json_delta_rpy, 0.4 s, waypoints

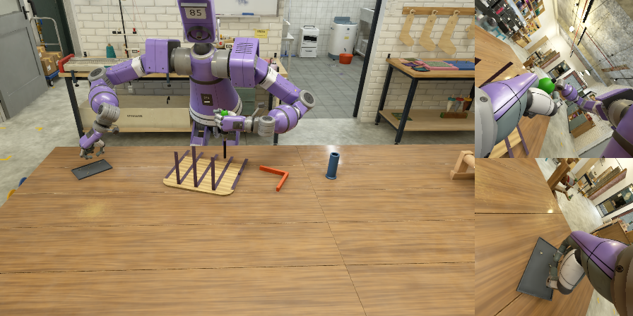R 385 -414 823, -23 -9 -97, 66 -75 -9, 5, tips 18 32 106, 18 62 108, 6 43 74, -10 40 66. L 242 90 1012, -56 -83 2, -83 56 -5, 0, tips 35 -65 102, 20 -39 67, 5 -38 66, -10 -35 60. Base. Camera 1486 408 1547, -85 -15 -50, -18 98 2

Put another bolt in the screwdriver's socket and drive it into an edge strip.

{"right": {"position": {"x": -12.3, "y": -25.7, "z": -19.0}, "rotation": {"roll": -1.1, "pitch": -8.1, "yaw": -15.2}, "thumb": {"thumb_x": 0.0, "thumb_y": 0.0, "thumb_z": 0.4}, "index": {"index_x": 0.0, "index_y": -0.1, "index_z": -0.1}, "middle": {"middle_x": -0.1, "middle_y": 0.1, "middle_z": 0.2}, "ring": {"ring_x": 0.0, "ring_y": 0.5, "ring_z": -0.3}}, "left": {"position": {"x": -0.2, "y": -0.1, "z": 0.5}, "rotation": {"roll": 0.2, "pitch": -0.2, "yaw": 0.0}, "thumb": {"thumb_x": -0.5, "thumb_y": -1.2, "thumb_z": -0.8}, "index": {"index_x": 0.1, "index_y": -8.0, "index_z": -9.0}, "middle": {"middle_x": 0.4, "middle_y": -7.1, "middle_z": -6.8}, "ring": {"ring_x": -0.6, "ring_y": -9.0, "ring_z": -6.9}}, "base": {"forward": -0.1, "left": 0.2, "turn_left": 0.0}}
